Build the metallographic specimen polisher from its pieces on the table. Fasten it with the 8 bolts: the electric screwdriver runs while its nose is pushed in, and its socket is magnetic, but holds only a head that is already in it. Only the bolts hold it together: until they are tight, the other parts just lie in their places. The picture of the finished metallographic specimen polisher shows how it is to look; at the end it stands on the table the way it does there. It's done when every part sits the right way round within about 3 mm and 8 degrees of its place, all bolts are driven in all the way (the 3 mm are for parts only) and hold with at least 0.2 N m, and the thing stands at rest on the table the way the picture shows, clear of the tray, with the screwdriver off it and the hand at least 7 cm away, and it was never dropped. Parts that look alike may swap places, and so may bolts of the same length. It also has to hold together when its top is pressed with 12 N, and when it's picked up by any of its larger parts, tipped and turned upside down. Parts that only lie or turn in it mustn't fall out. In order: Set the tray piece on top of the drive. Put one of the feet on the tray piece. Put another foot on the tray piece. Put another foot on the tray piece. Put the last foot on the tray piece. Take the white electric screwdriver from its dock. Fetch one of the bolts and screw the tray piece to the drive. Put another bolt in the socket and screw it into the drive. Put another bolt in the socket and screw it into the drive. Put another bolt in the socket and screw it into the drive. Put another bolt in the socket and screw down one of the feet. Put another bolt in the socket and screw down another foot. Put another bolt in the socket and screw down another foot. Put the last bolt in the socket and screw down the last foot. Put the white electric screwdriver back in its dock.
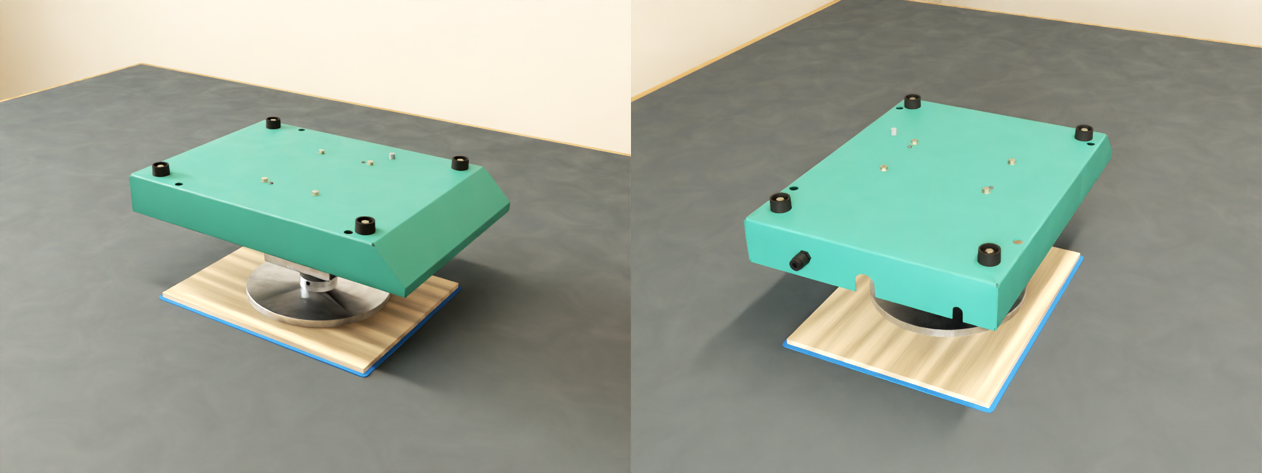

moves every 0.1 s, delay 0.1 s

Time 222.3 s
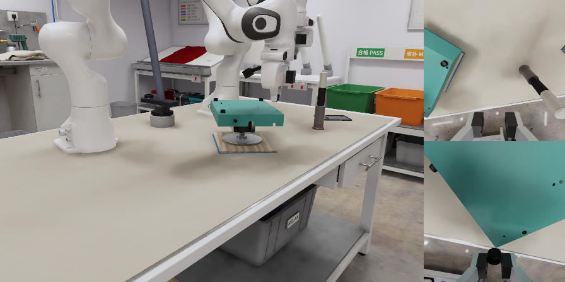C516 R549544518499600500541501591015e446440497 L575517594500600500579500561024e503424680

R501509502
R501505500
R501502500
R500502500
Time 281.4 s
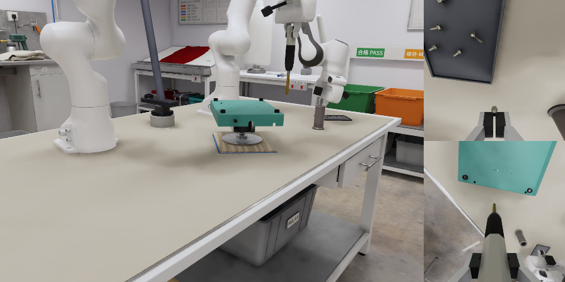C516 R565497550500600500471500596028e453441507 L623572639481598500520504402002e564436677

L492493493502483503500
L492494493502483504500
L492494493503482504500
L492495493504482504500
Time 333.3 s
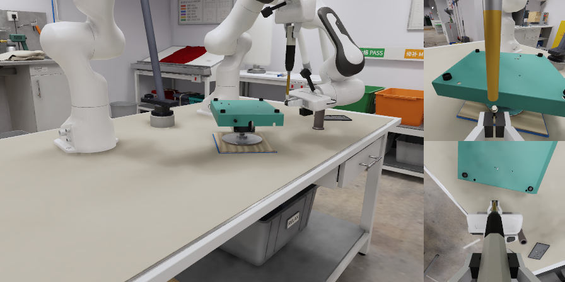C516 R565498550502600500471500596028e451439509 L565552550405514472472500596002e563453619

L500493500
L500493499
L500494499
L500495500
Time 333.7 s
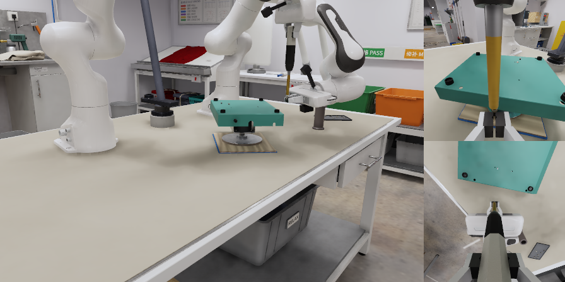C516 R565497550502600500471500596028e451439509 L565548550405514472471500596002e562451621

L500497500
L500497500
L500496500
L500495500
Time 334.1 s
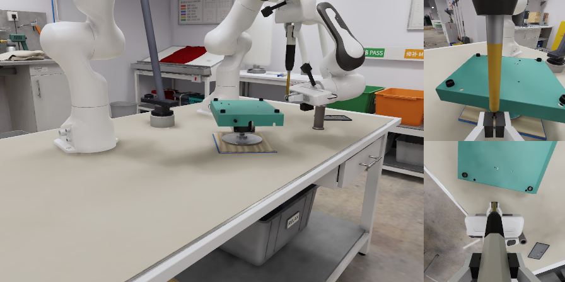C516 R565497550502600501471500596028e451439509 L565547550405514472471500596002e561450621

L500494499
L500495499
L501497499
hold
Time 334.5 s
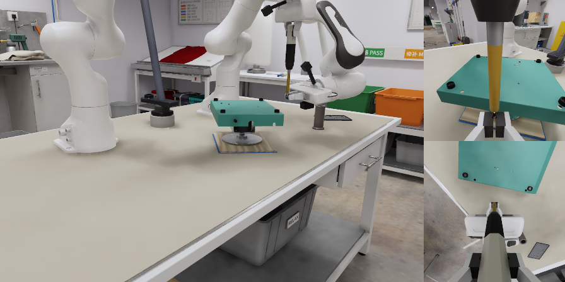C516 R565496550502600500471500596028e451439509 L565546550405514472472500596002e561449621

L501498500
L500497501
L499497501
L499497500
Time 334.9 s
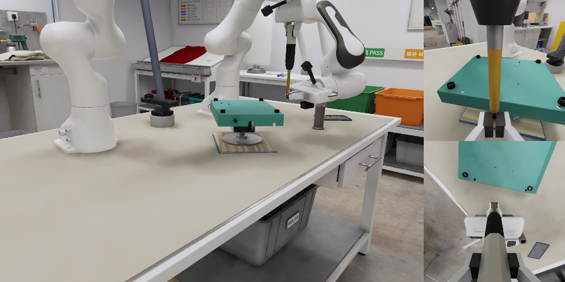C516 R565497550502600500471500596028e451439509 L565546550405514472471500596002e561449622

L498497499
L499498498500500501500
L499498498499500502507
L500499500499500503500
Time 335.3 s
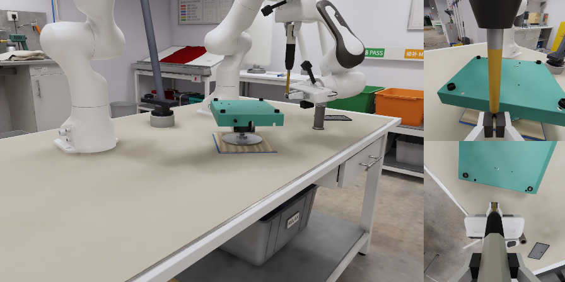C516 R565496550502600500471501596028e451439509 L565545549405514472472500596003e561449622

L501499501499500504500
L500499501499500505500
L499497500498500506500
L498497500498499506490
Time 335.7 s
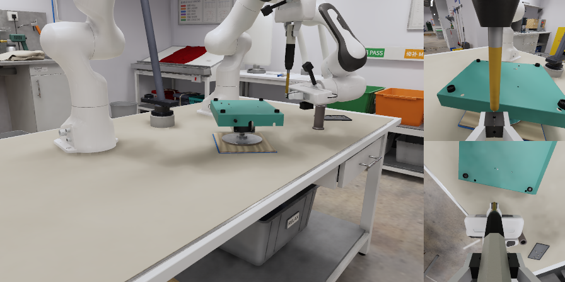C516 R565496550501600500471500596028e451439509 L565545550404509472472500596000e563451621

L499498501499499505500
R500499500500500500500 L501500500500500499500
hold
L500499499
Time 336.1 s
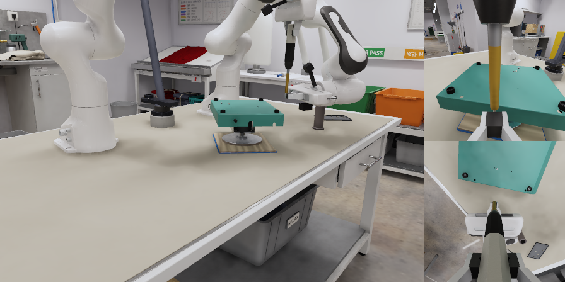C516 R565496550501600501471500596028e451439509 L565545550404505472472500596000e564452621

hold
hold
L500499500
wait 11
L500499500500500501514
L500499500500500501513
L500499500500500500500
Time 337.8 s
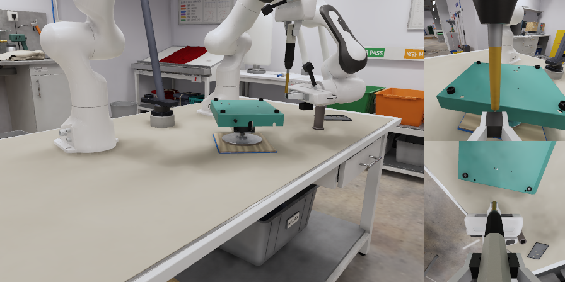C516 R565496550501600501471500596028e451439509 L565545550404506472472500596000e564452621

hold
L502500501
L507503502
L513505504
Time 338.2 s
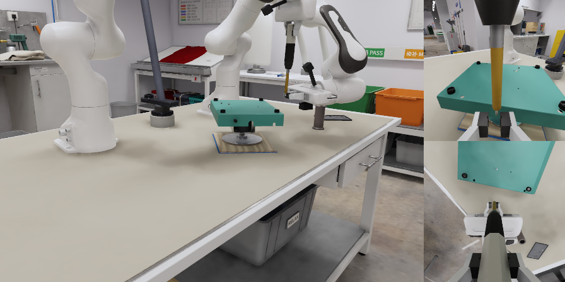C516 R565496550501600501471499596028e451439509 L565545550404506472472500596013e564452621

L521505506
R497498500 L527501510500500499497
R488499498 L531499516500500496500
R477500494 L532499524500500491500
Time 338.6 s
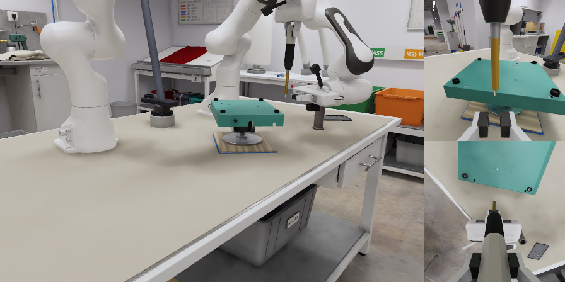C516 R565497550501600501471500596028e451439509 L571547552404506472472500596013e567455621

R465501490500500499500 L532499533500501486500
R459501488 L530499536501501484500
R465502490 L524501530501501486500
R474502493 L519502523501501489500
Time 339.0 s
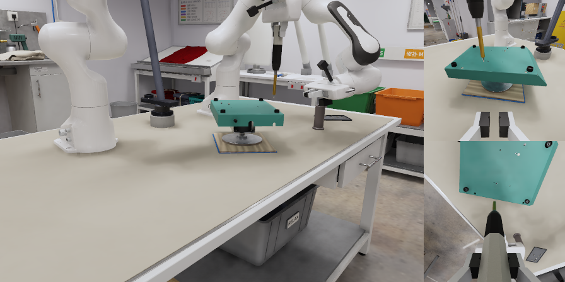C516 R552497546503600501471500596028e436429512 L586546565406522473473505596010e567450627

R478501495e472487554 L515503519501501490503
R482503496e475493573 L518503522500501489500
R489507497499501500500 L523504529500501486497
R494507495 L528505536501502483500
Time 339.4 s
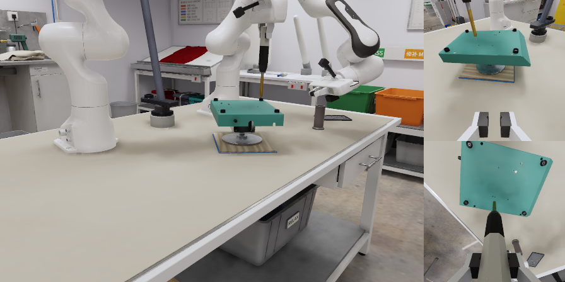C516 R542499544502600502470499596028e424424533 L594547574411537474475509596013e565446631

R497505497 L531505539502503481500
R498503500 L532506539502503481500
L532508538502503481500
L532510538502503481500
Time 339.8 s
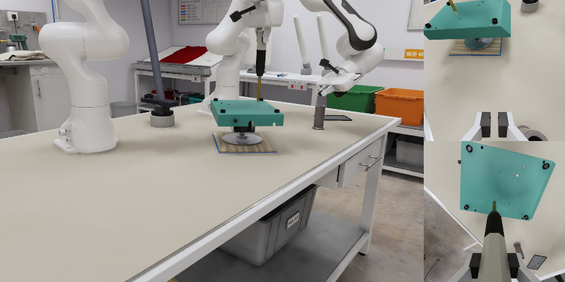C516 R540501543502600501472499596028e422424539 L605549588421556476480512597008e563441636

L533511538502503481500
L534511539502503481500
R500500500 L533512539502503481500
L533513539503504481500
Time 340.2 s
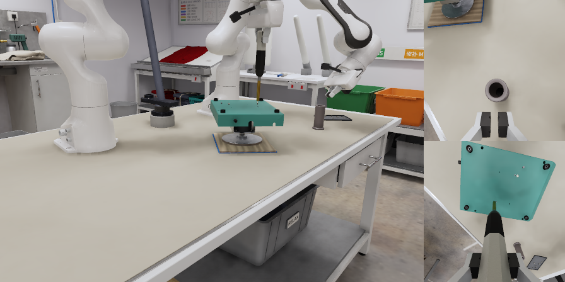C516 R540502543502600501472500596028e422424539 L620554606440578481488515598008e561438640

L533513538503504481500e499498502
L533514538503504481500
L532516539504504481500
L532517539504504482500
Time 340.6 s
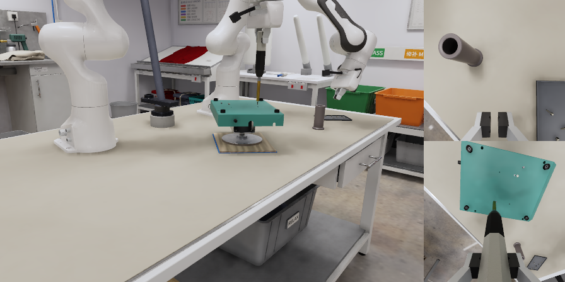C516 R540502543502600501472500596028e422424539 L634559623461591487498513599008e561437642

L532518538504504482500
L533519539505504481500
L533521539505504481500
L530522536504503483500
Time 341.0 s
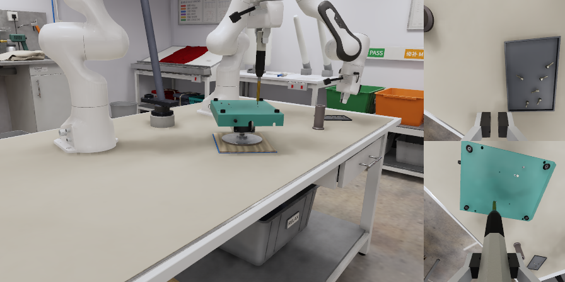C516 R540502543502600501472500596028e422424539 L648566639485599494507507600008e565440643

L523522528503502487500
L514521518502502491500
L506518508
R500499500 L502513502
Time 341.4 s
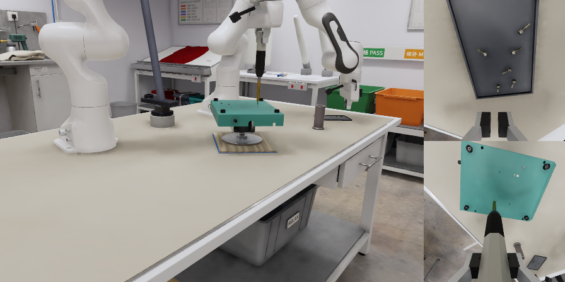C516 R540502543502600501472500596028e422424539 L657574651502600499511501599008e572445643

L500508499
L500505500
L500503500
L500502500
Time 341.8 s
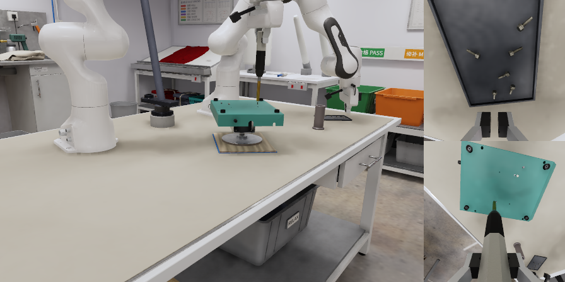C516 R540502543502600501472500596028e422424539 L658579652505600499512500599008e574448643

hold
hold
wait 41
L499501500500500500503
R501503499 L495504501501501500500
